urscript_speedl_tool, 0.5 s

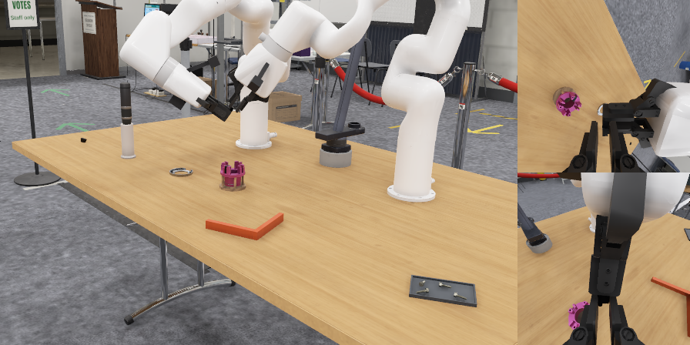R -91 286 1472, 82 57 0, 0 0 -100, 13. L -45 260 1469, -57 81 12, -82 -57 0, 14. Camera 510, 1 29 96, 100 -2 0

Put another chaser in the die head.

speedl(in_tool([0.000, 0.000, 0.000, 0.00, 0.00, 0.00]), a=5) # right
rq_move(255) # right
speedl(in_tool([-0.001, 0.003, 0.001, 0.00, 0.00, 0.00]), a=5) # left
rq_move(215) # left
